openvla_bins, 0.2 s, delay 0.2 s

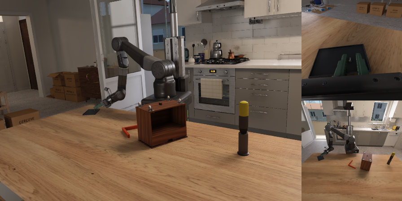R -425 52 1970, -88 44 20, 10 -24 97, 20. Base. Camera 503, -7 -97 -23

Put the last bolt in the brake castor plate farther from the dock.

128 128 128 128 128 128 47 128 128 128
